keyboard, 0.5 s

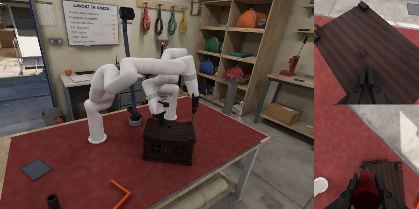R 257 415 949, 31 95 -7, -21 0 -98, 36. L 59 557 954, 40 81 -43, -73 0 -69, 7. Camera 762, 2 42 91, 100 -5 0

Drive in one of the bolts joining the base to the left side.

R> x10 L> z2
